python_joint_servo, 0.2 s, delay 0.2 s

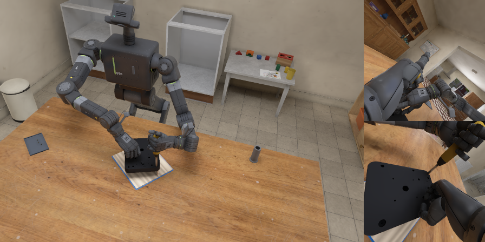R joints 78 -1 -86 72 76 -51 -4, 467 196 92, 1 2 -100, 25 97 2, 4, tips 18 33 106, 18 61 108, 6 44 74, -10 40 66, -21 39 59. L joints 21 27 18 89 119 -76 16, 470 272 272, -16 -98 12, -97 13 -20, 0, tips 69 -93 79, 22 -34 68, 6 -30 60, -11 -25 55, -29 -43 71. Torso joints 264. Base. Camera 1317 625 1126, -75 -17 -65, -27 96 7
right.servo_j([1.357, -0.017, -1.492, 1.261, 1.320, -0.896, -0.066])
right.gripper.move(0.004)
right.move_thumb(0.018, 0.033, 0.106)
right.move_index(0.018, 0.061, 0.108)
right.move_middle(0.006, 0.044, 0.074)
right.move_ring(-0.010, 0.040, 0.066)
right.move_little(-0.021, 0.039, 0.059)
left.servo_j([0.363, 0.480, 0.309, 1.555, 2.070, -1.325, 0.286])
left.gripper.move(0.000)
left.move_thumb(0.069, -0.093, 0.079)
left.move_index(0.022, -0.034, 0.068)
left.move_middle(0.006, -0.030, 0.060)
left.move_ring(-0.011, -0.025, 0.055)
left.move_little(-0.029, -0.043, 0.071)
torso.move(0.264)
base.move(0.000, 0.000, 0.000)

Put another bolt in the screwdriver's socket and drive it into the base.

right.servo_j([1.357, -0.015, -1.493, 1.263, 1.319, -0.896, -0.065])
right.move_index(0.018, 0.060, 0.108)
right.move_ring(-0.010, 0.040, 0.065)
left.servo_j([0.503, 0.524, 0.220, 1.353, 2.181, -1.589, 0.256])
left.gripper.move(0.001)
left.move_thumb(0.064, -0.096, 0.079)
left.move_index(0.022, -0.035, 0.063)
left.move_middle(0.005, -0.033, 0.058)
left.move_ring(-0.011, -0.028, 0.051)
left.move_little(-0.029, -0.043, 0.070)
